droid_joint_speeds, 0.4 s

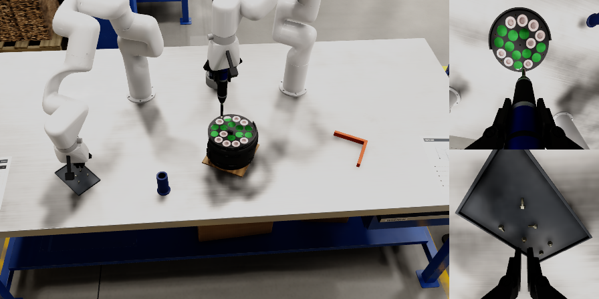R joints -17 22 -8 119 -3 53 -21, 461 -533 44, -25 1 -97, -4 -100 -1, 8. L joints 28 -8 20 110 3 77 63, 346 -7 324, 1 -1 -100, 26 -96 1, 34. Camera 1558 -116 1337, -65 7 -75, 8 100 2

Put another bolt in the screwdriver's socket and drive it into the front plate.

[0.00, 0.05, 0.01, 0.01, -0.01, -0.07, -0.03, 0.90, 0.00, 0.00, 0.00, 0.00, 0.00, 0.00, 0.00, 1.00]
